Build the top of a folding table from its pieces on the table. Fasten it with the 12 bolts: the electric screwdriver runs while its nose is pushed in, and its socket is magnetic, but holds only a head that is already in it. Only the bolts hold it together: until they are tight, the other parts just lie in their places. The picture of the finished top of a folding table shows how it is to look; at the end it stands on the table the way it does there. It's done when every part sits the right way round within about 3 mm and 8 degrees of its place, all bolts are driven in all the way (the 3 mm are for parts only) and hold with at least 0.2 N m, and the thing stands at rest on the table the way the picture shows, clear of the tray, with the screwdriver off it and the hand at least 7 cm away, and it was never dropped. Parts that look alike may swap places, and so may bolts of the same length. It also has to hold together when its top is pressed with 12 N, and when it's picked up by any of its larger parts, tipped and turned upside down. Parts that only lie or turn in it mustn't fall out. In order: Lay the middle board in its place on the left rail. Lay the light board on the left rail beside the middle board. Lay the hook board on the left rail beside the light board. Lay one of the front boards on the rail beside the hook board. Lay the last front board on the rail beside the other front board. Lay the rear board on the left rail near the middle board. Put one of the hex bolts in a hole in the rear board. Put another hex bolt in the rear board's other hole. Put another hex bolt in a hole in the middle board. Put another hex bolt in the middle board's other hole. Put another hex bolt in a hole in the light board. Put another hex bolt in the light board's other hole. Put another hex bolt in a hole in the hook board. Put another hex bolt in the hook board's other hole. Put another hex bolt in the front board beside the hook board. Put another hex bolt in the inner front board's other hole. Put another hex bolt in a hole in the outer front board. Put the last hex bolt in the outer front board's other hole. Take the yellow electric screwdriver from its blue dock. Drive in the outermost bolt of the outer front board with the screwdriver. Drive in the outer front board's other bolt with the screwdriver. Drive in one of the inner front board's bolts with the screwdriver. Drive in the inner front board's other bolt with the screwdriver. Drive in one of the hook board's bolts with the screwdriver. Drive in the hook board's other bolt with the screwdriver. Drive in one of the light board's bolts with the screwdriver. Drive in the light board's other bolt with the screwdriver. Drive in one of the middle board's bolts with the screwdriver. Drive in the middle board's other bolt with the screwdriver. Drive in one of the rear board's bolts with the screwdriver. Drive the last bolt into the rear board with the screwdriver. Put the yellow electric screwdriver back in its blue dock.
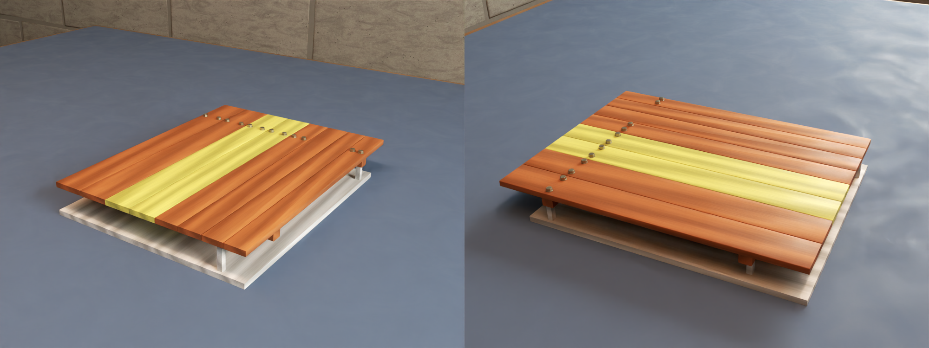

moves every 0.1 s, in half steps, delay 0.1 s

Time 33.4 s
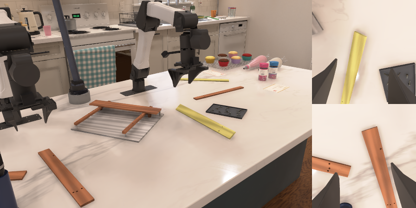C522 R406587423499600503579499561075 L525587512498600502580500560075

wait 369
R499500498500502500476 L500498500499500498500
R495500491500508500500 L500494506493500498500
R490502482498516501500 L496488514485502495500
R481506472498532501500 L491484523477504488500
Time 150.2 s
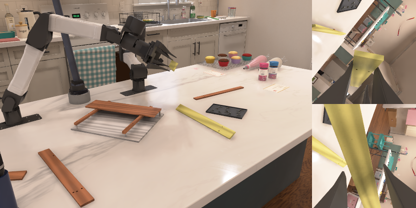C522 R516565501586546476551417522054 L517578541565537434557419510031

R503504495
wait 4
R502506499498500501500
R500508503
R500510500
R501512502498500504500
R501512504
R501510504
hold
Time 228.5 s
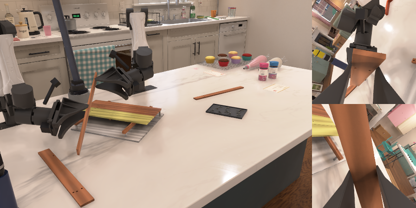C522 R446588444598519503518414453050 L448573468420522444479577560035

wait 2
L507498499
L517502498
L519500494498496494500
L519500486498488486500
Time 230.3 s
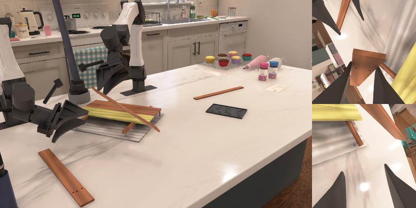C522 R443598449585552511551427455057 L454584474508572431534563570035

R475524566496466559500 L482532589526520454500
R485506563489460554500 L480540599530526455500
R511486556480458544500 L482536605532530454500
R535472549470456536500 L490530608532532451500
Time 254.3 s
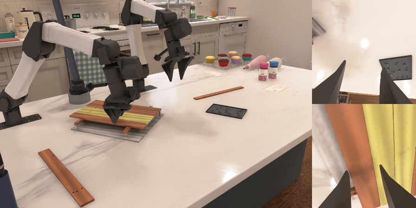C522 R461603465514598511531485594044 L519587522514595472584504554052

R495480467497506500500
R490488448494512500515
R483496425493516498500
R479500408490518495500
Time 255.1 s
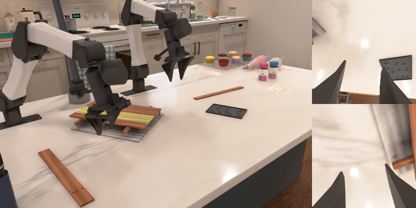C522 R454602438518598499549492587059 L519587522514595472584504554052

R452512404489520499500
R448510405489522499500
R441514411490522501500
R437516414491520502500
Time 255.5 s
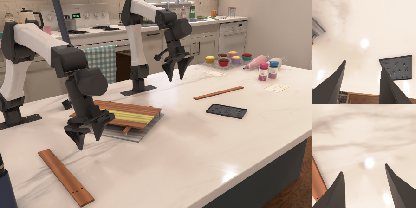C522 R445605419517598489562498579059 L519587522514595472584504554052

R439512423491518502500
R444508432493516501500
R456506448494514500500
R468502466496508501500
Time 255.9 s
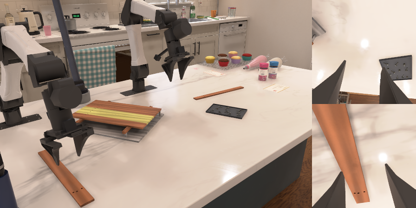C522 R433607404515597482572502570059 L519587522514595472584504554052

R482500482496504501500
hold
hold
hold
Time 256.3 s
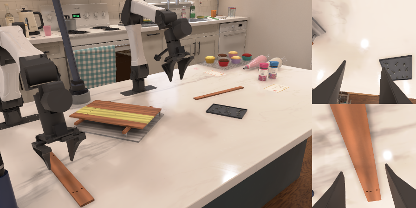C522 R431608402514597481573503568059 L519587522514595472584504554052

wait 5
R497500497500500500500
R499508498
R500518500503500500500
R496528498
R496534501
R497534503503500500500
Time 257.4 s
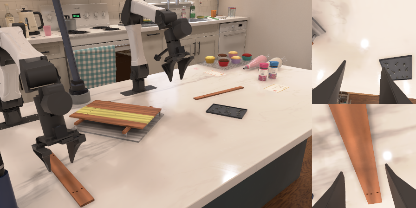C522 R431610402514597482573502568059 L519587522514595472584504554052

R497532503504500502500
R498522501
R498516501
hold
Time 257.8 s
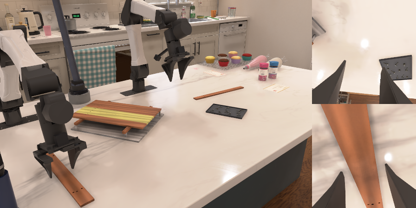C522 R431615402513598483573502569059 L519587522514595472584504554052

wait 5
R499506498
R499500498500500500471
R500498500
hold
hold
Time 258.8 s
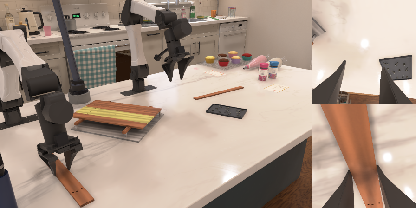C522 R431614403513598483573502569035 L519587522514595472584504554052

hold
R499500498500500500495
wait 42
R500504500 L498498491494500500506
R500510500 L492502481490496501500
R496510498 L484506463483488504500
R497510497 L476510441472482508500
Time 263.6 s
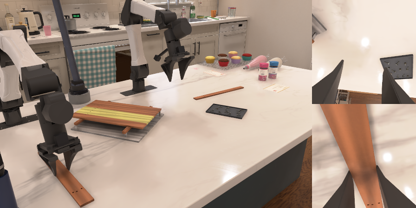C522 R431615403513598483573502569034 L519587520514594469583506555058

R500504500 L469508421461476513500
R502490499499500498500 L460502408450472519500
R504478499 L451494403446470526500
R510464502499500496500 L442484408445474531500
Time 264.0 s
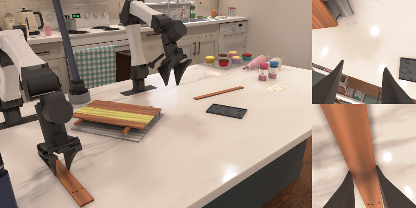C522 R430614402514598483573502568034 L513589506513585449572527563058

R523456499498506489500 L435476416446478536500
R540452500497510479500 L430466428449484539500
R564452503497516466500 L421460439451488545500
R586452508496522453500 L417454450454494548500
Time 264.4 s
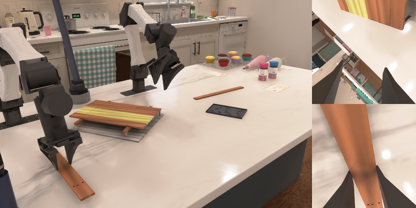C522 R434609403518597483575497566034 L501585489505563423551564557058

R601450513500524445500 L413448467455500552500
R603446522504522441500 L410444485459506554500
R603438528509518440500 L408442500463512555500
R595430534512514440500 L408442513469516553500
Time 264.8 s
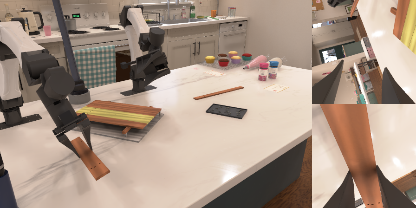C522 R452601405547585478579470554034 L485575482489536407522592533058

R591422541514512440500 L416450519476518549500
R581418551520508441500 L428466514484518540500
R572416559523502441500 L448480500489514528500
R560420567527496442500 L467488483495508515500
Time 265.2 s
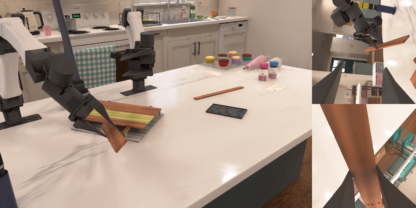C522 R469588413575563480565436541034 L469565484470512405493599515058

R545424577531490447500 L480496477
R533428590535484449500 L489500481
R517430599538478452500 L495498485
R499434603537474457500
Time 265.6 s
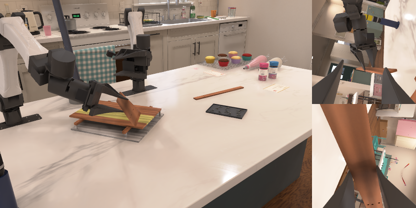C522 R479575427593535495535410526034 L464564481466509406486598514058

R486440597532472464500
R478450588526472472500
R479462568518478482500 L499494496497498500500
R482472547512484487500
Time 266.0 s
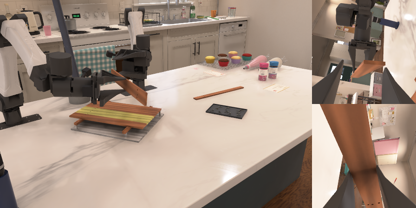C522 R477566446598511518510401507034 L464564480466509407486598514058

R487480527506490492500 L500496497
R492488515
hold
hold
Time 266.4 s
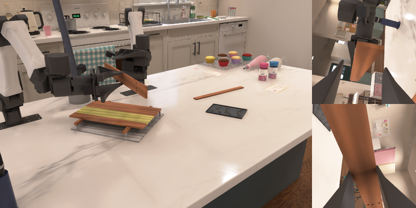C522 R475563452597505525505400501034 L464564480466508406487598514058

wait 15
L499496496
L498496491497500500500
L494496484
L492498478496498501500
L490500477
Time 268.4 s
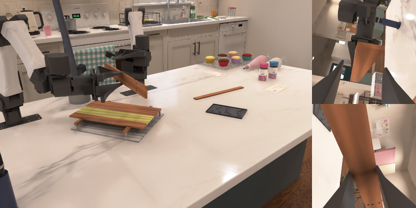C522 R475564452597505525505400501034 L463564478466508406487598513058

L493500477
L497498481
L497496487
hold
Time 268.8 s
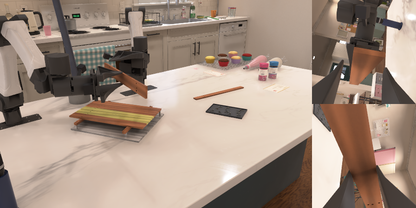C522 R475564452597505525505400501034 L462565475467507406486598512058

hold
hold
hold
L502494496497498503500
hold
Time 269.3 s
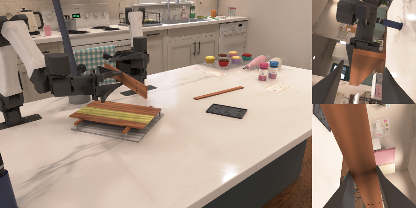C522 R475564452597505525505400501034 L461565475466507406486598512058

hold
L499500498500500500500
L500500500
L500500500500500500500
L497500503500500497473
hold
L500500503500500500500
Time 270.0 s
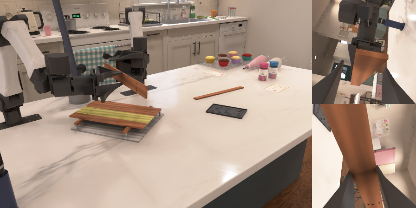C522 R475564452597505525505400501034 L461564475467506406486598511049

hold
hold
L498498501498500501495
L498498501
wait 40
R498488504497498497517
hold
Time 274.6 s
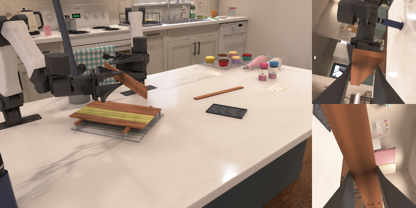C522 R475564451597505525505400501034 L461565475467506406486598511035

R499490508
hold
L501496502
R492488497497500497500 L507492505497500500500
R485488489 L513490510
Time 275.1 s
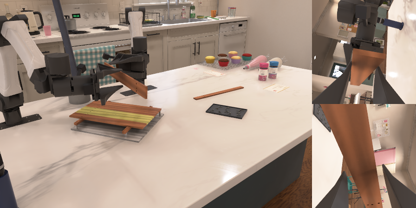C522 R474563451597505525505400501051 L462565475467506406486598511035

R478492490496500498500 L526496512498498494500
R472500492493498501500 L536506508501496486500
R479506515483490504500 L544524502508494472500
R494510542471482506506 L549540495513492460500
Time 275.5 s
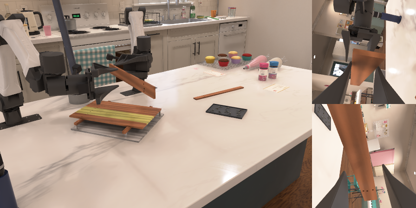C522 R471563450596506526505400505051 L467567476469511405492599514035

R506516569457476508500 L548550498518496447500
R516518592447470509500 L545556503522500439500
R508516607443462510500 L544554515525506437500
R492514607443458507500 L543552526529512438500
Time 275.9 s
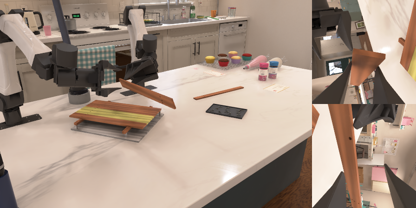C522 R472568465590522538508407536057 L476580477480536409527591530035

R477512602446454504500 L544544542530518443500
R466510595447452503500 L544536552531522444500
R457512582447452503500 L539528561531530447500
R450516559449456502500 L531520563531536453500
